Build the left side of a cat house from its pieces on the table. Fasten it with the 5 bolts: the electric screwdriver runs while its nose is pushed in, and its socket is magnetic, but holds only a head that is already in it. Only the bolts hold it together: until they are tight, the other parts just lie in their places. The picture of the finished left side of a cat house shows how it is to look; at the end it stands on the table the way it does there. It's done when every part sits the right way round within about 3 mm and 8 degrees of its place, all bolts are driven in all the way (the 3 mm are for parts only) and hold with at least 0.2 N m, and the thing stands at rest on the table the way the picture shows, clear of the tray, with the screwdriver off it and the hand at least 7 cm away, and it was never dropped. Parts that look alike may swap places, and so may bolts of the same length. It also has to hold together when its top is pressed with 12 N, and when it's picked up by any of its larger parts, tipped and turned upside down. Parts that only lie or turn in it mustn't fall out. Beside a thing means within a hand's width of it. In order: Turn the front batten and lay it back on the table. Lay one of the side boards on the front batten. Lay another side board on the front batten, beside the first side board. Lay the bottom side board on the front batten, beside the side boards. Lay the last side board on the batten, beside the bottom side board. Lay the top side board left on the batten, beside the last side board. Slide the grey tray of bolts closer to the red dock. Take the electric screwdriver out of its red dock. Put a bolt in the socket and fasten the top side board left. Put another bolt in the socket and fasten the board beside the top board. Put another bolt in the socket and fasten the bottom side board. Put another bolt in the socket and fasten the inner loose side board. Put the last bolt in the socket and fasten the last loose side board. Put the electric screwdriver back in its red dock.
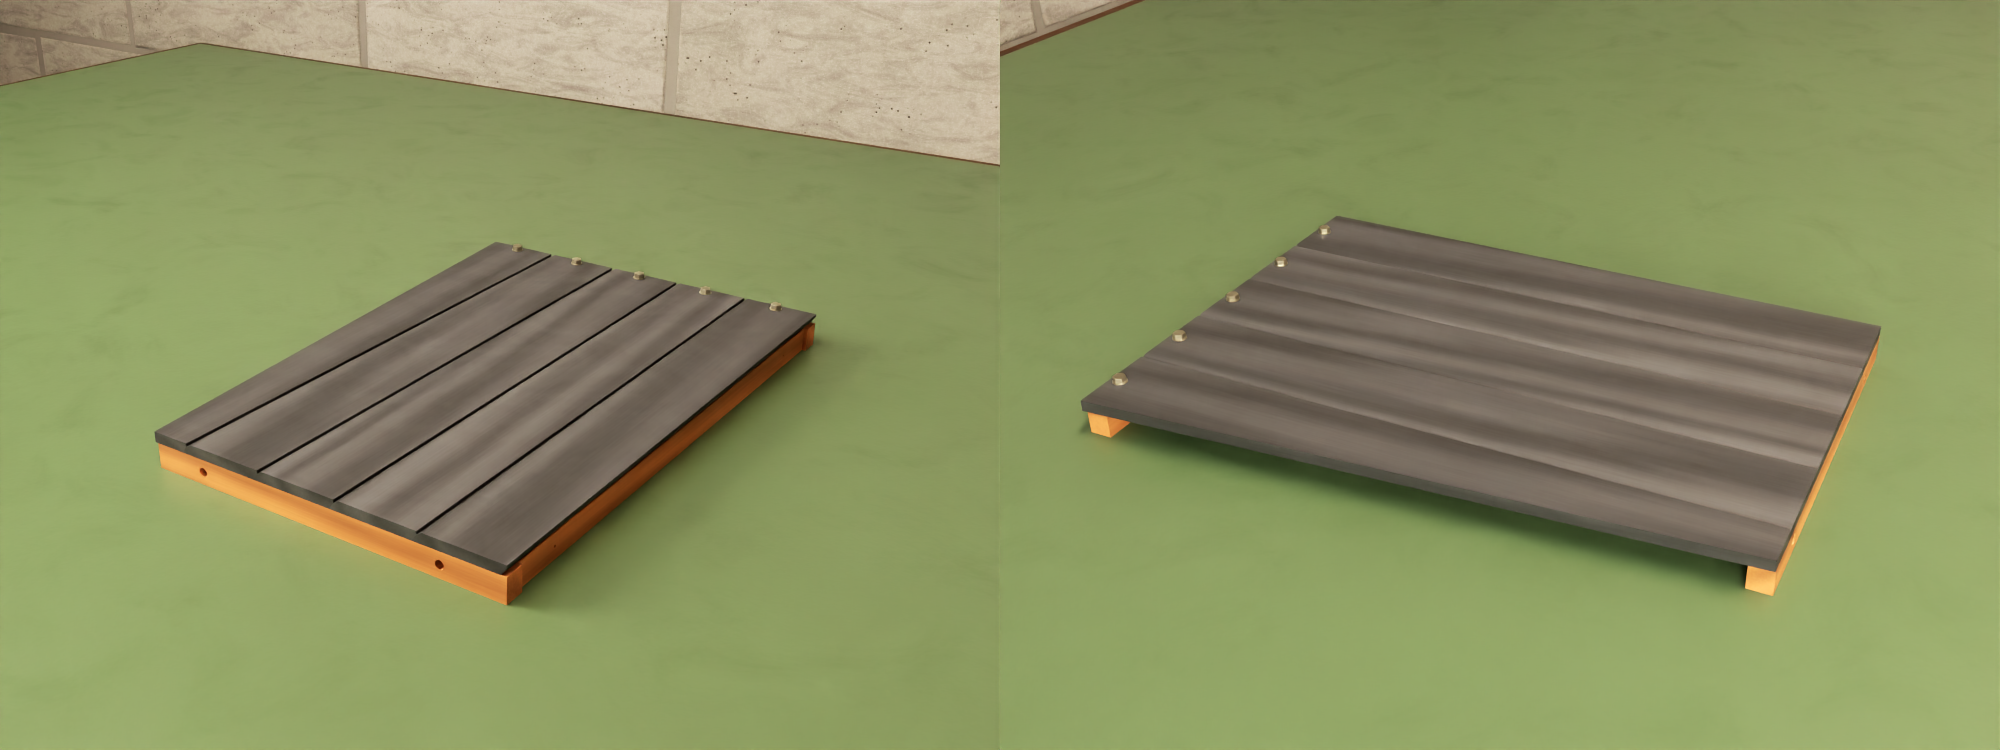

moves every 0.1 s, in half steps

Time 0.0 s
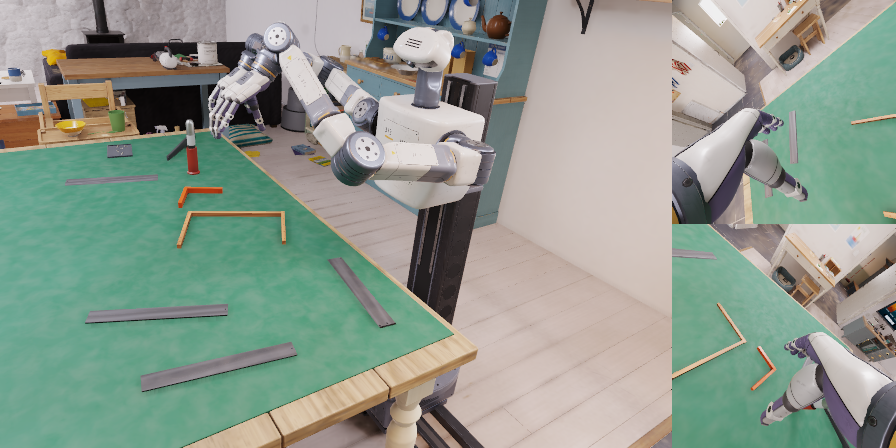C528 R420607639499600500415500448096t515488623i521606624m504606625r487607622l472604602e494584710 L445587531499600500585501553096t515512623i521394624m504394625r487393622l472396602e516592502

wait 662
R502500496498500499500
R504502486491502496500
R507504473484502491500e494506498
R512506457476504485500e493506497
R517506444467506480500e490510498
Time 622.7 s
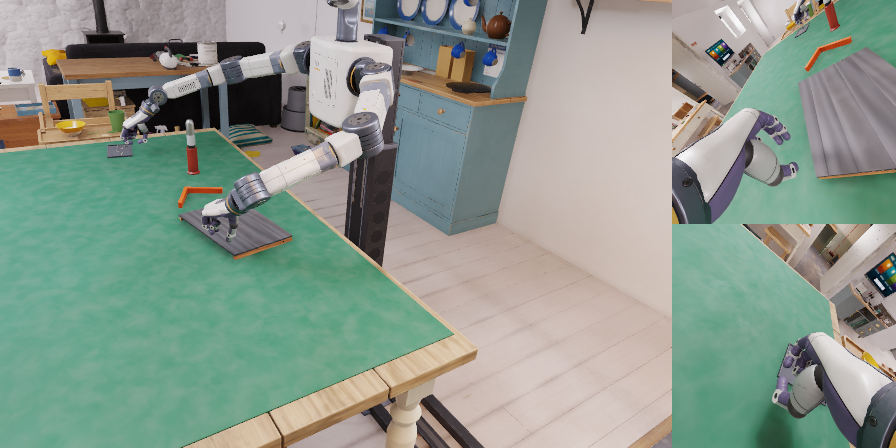C528 R301670723499600500408499461006t517532606i518563607m506543574r490540566l479539559e396597762 L428662540488598515584518448036t515479625i523428625m506427626r490460566l479461560e519593554

B499442498
B499448498
B500457499
B501469499
B500485500
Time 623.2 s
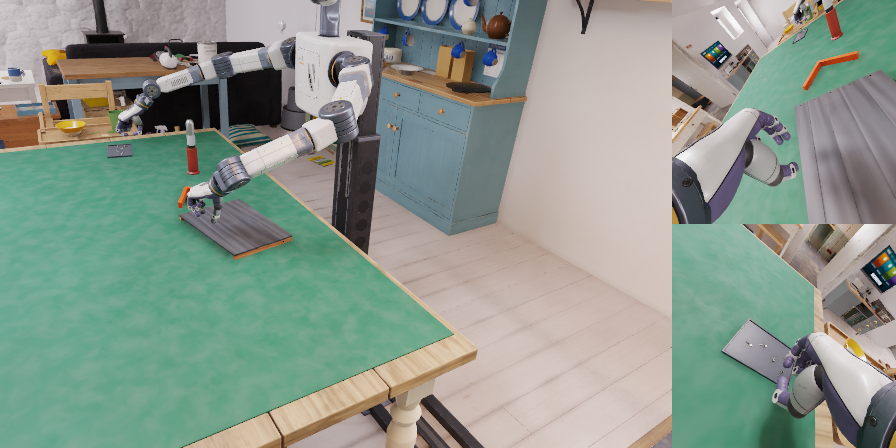C528 R288670746499600500408499462006t517532606i518563607m506543574r490540566l479539559e383597784 L414662563488598514583517448036t515479625i523428625m506427626r490460566l479461560e505592576

hold
R504494495502500501500
hold
hold
hold
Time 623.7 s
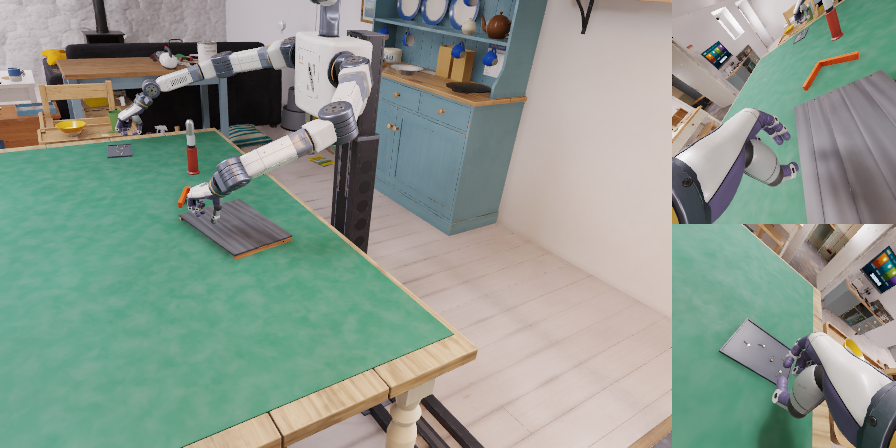C528 R288670746499600500408499462006t517532606i518563607m506543574r490540566l479539559e383597785 L414662563488598515584518448036t515479625i523428625m506427626r490460566l479461560e505593576

hold
hold
hold
R501500498
hold
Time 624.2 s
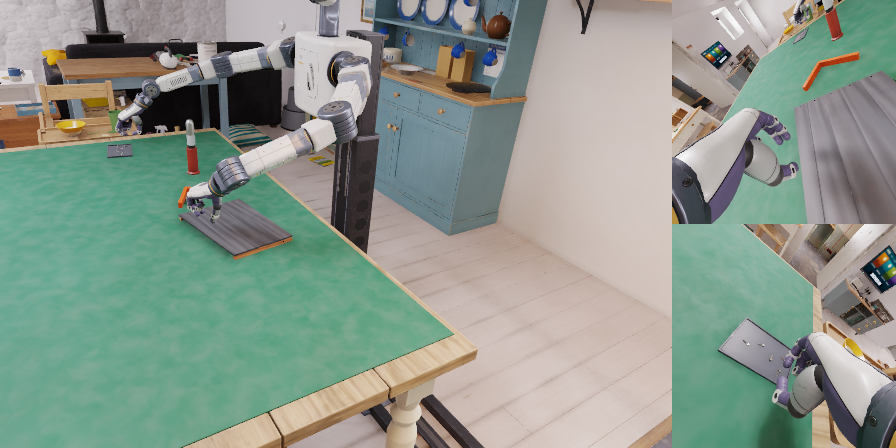C528 R288670746499600500408499462006t517532606i518563607m506543574r490540566l479539559e383597785 L414662563488598515583518448036t515479625i523428625m506427626r490460566l479461560e504593576

hold
hold
hold
hold
hold
hold
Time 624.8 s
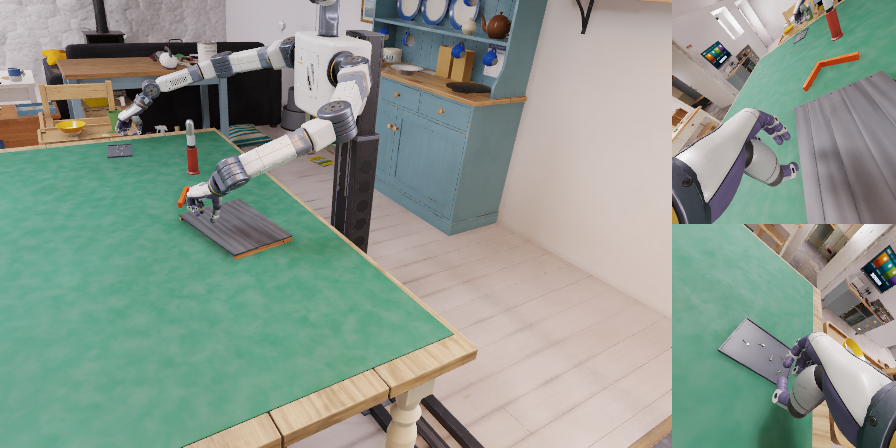C528 R288670746499600500408499462006t517532606i518563607m506543574r490540566l479539559e383597785 L414662563488598515583518448036t515479625i523428625m506427626r490460566l479461560e504593577

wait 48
R502504496
R503510488
R508520475
R511530463
R514534456
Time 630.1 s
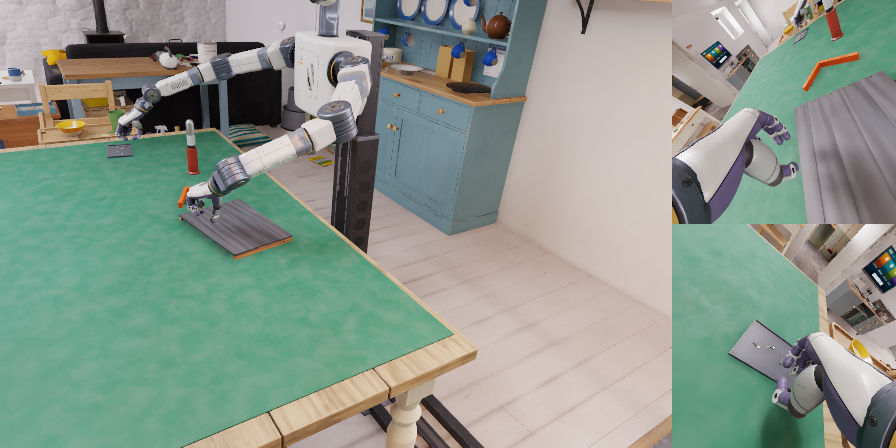C528 R289675741499600500408499462006t517532606i518563607m506543574r490540566l479539559e382598783 L414662563488598515583518448036t515479625i523428625m506427626r490460566l479461560e504593577

R514536456
R512534462500498500500
R509532473
R504526484
R500518496
